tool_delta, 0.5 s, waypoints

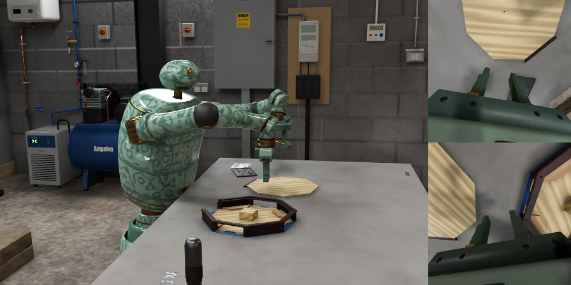R 192 515 1916, -1 100 0, -15 -1 -99, 41. L 276 458 2243, -1 100 0, -99 -1 -10, 41. Base. Camera 1373, 0 19 98, 100 2 0

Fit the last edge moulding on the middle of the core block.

R505464497500500406500 L506436551501500556500 B500500500
